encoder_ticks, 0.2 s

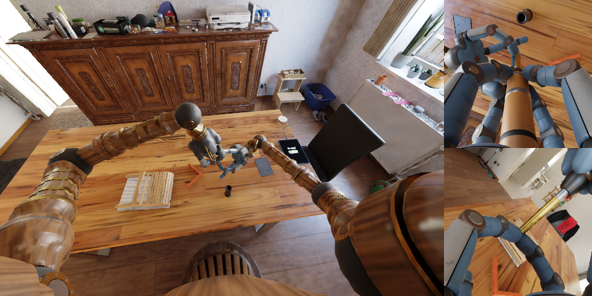R joints 57 39 -88 79 126 -90 -8, 534 -57 278, -43 90 -7, 90 44 1, 0, tips 0 -7 162, 132 0 169, 0 7 163, -131 0 168. L joints 34 66 -85 126 68 -93 57, 526 -30 391, 9 -24 -97, -85 48 -20, 23, tips 0 22 178, 23 -1 179, -1 -20 179, -20 -1 179. Torso joints 510. Base. Camera 113 -11 988, 61 -9 -79, -14 -99 0
2691,2496,1051,2947,3478,1018,1961,0,0,-7,162,132,0,169,0,7,163,-131,0,168,2430,2804,1085,3482,2827,984,2701,23,0,22,178,23,-1,179,-1,-20,179,-20,-1,179,510,0,0,2048

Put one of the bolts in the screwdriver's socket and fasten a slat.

2688,2494,1053,2939,3477,1017,1956,0,0,-6,162,131,0,169,0,3,159,-132,0,168,2432,2802,1084,3481,2825,987,2699,9,-3,2,167,-10,-4,157,0,10,160,9,-4,161,510,0,0,2048
